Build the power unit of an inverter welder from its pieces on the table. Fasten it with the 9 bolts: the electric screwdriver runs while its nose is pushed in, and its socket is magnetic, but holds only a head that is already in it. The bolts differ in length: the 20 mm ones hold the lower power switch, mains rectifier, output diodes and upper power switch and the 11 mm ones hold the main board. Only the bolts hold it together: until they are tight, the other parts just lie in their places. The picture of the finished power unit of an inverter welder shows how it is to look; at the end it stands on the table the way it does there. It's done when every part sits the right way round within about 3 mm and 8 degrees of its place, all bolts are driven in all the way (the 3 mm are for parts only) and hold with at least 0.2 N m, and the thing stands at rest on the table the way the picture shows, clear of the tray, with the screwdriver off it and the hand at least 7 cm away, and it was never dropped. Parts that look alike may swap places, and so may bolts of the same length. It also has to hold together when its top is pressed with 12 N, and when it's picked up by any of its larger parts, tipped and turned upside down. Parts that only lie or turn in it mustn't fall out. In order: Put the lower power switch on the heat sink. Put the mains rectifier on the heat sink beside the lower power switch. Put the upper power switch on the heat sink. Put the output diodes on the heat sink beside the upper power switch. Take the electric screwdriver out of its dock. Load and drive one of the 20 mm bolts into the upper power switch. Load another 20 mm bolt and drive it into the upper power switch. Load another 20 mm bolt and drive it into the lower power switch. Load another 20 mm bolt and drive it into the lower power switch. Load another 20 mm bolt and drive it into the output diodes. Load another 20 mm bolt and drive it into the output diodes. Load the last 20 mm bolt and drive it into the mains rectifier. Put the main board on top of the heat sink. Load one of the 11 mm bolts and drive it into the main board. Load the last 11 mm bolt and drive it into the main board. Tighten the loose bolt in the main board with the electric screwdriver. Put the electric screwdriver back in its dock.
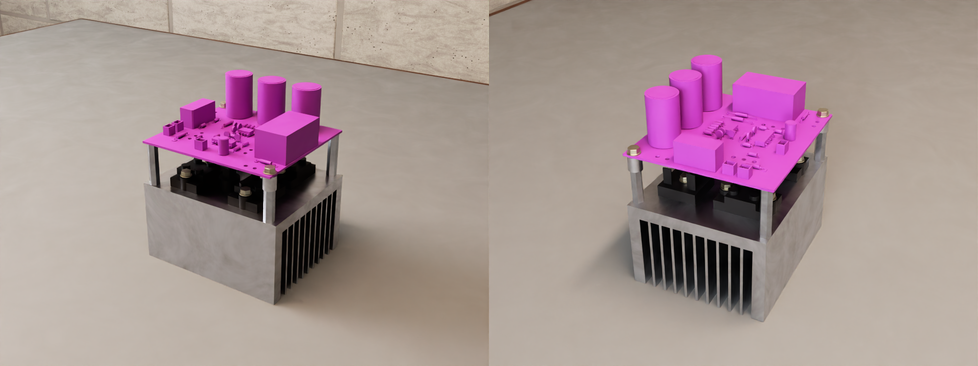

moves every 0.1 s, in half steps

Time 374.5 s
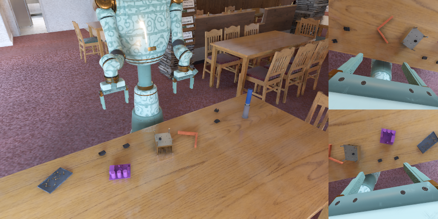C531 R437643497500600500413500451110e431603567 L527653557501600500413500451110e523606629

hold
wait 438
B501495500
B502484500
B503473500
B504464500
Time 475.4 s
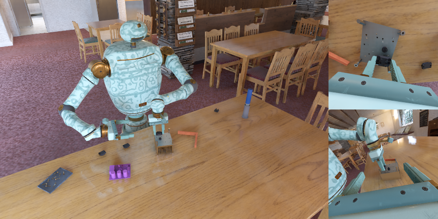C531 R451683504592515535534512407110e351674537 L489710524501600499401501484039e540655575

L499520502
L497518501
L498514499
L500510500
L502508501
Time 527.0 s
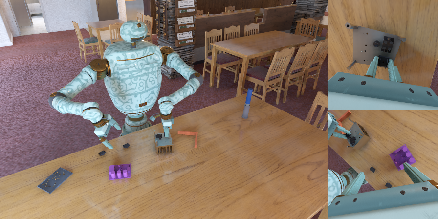C531 R434683481536591521480529407110e356643512 L499713525499600500485500599027e548645577

L499506502
L500506500
L500504500
hold
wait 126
L499502502500500500515
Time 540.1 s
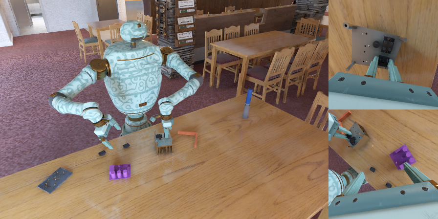C531 R434683481536591521480529407110e356643512 L499714525499600500485500599027e548646577

L499502502500500500505
hold
L500500500
R499500502500500500460 L500498500
R500504507497498501460 L500490500
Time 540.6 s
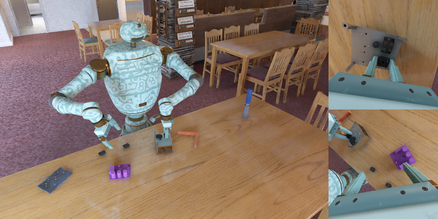C531 R434683481536591521480529407092e356643512 L499715525499600500485500599032e548646577

R501510514495494501460 L500480500
R503518523494488503472 L502466501
R505526531491482504500 L501454503
R507530536488478505500 L501446503500498500500
R507532541485476505500 L505444503499496502500
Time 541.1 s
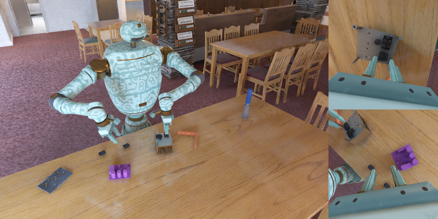C531 R435689487531593518491522403042e355645514 L499706525499600500485500599032e550640577

R507534541485476505500 L519448511500488504500
R508534542487476506500 L537456519498480508500
R508534542489476507500 L557466528496468511500
R508532542489476507500 L572474535496460514500
R508532542490476506500 L581478540497454517500
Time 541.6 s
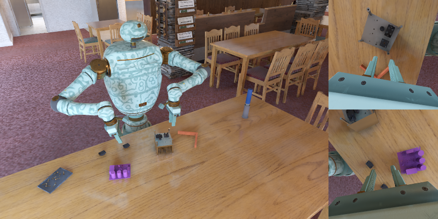C531 R437698498523597513511511401042e356649514 L511695530492600496463501593032e562634588

R506532542490476506500 L584480542498452520500
R507532541489476507500 L586480543498452520500
R507532541489474507500 L584478542500452521500
R507532541491474508500 L585478542501452522500
R507532541491476508500 L585480540502452520500
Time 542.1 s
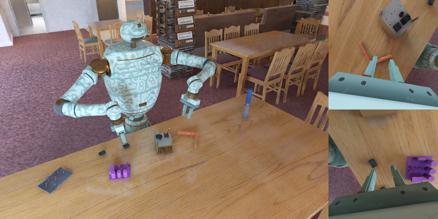C531 R439706508514599508533503406042e359655515 L533690541477597487428492569032e576633614

R508532542491476508500e522532506 L587480541504454521500
R506534542492474509500 L585478540505456524500
R506534542492474509500 L578480538506458522500
R507532541492476509500 L567484532505464519500
R507528536493478508500 L547488522504474514500
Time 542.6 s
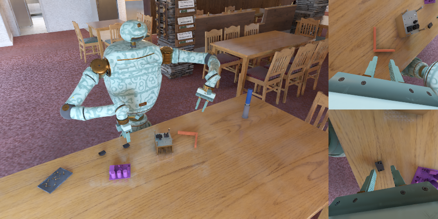C531 R441715519505600502553499415042e365662516 L554685551466592480410474536032e580630634

R505524531496482507500 L530492515502484508500
R503518523497486505500
R503512515498492503500 L503498502
R500506507499496502500
hold
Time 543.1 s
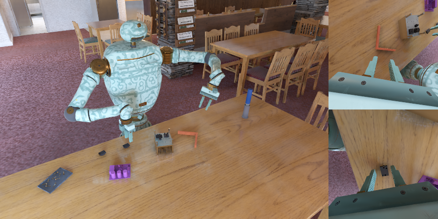C531 R442720524500600500562500422042e369666517 L558684553464591478409471529032e580630637

R500498500
hold
hold
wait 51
R497504498
R491510495498502499500
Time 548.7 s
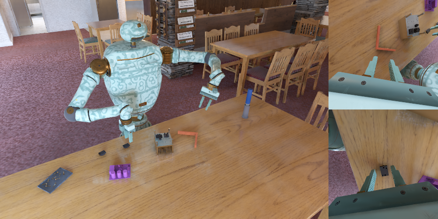C531 R441720524500600500562500422042e369666517 L558684553464591478409471529032e580630637

R484518491
R480526486500504500500
R482532487
R487532490500504500500
R491530495
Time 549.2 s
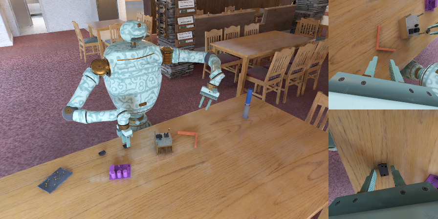C531 R437728521500600500560500420042e365667520 L558684553464591478409471529032e580630637

R497524498
R499516502
R502508501
R501504503
hold
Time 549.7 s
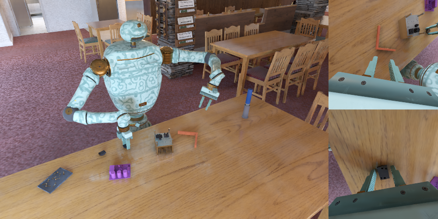C531 R437731521500600500559500420042e365668521 L558684553464591478409471529032e580630637

hold
R498498499500500500476
hold
hold
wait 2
R502500501500500500492
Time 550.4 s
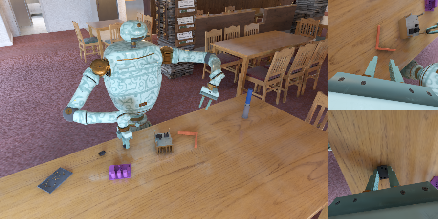C531 R437731521500600500559500420025e365668521 L558684553464591478409471529032e580630637

hold
hold
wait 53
R500496500 L497498498497502501523
R498488499 L491496495492506502500
R500476500 L483492490485512503500
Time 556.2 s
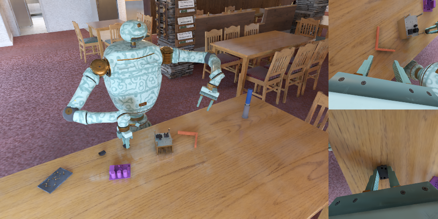C531 R437730521500600500559500420025e365668521 L558683552463590477409471531056e580630637

R502464501 L471486486475520507500
R506452501502502497500 L463482481467528509500
R518444501508504491500 L457480475460532509500
R534440501516508484500 L453480473457534510500
R552438502524512475500 L450480474456534509500
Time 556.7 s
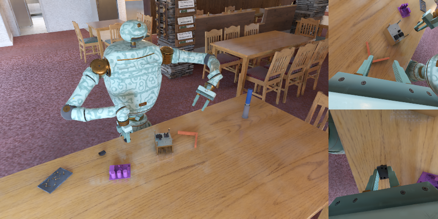C531 R441718521507600505557500418025e365663517 L548679547449578463423479560055e579634640

R564436502530514469500 L449478473454532508500
R571436501533516466500e507502495 L450478474452530507500
R573436501533516466500 L453478473450528506500
R573434501534516464500 L453478473450524503500
R573430501536514465500 L453476473448522502500
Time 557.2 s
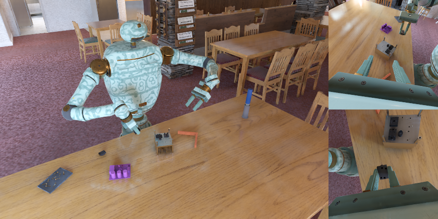C531 R459701521537588529546510412025e368663515 L535674539434556449443507582055e578641640

R573432501538514466500 L451476477446520501500e492532498
R574430499539514469500 L454476476446520501500
R572430500539512469500 L454476476444518500500
R572430500539512469500 L454476476444514500500
R570430499541510468500 L455476479443508499500
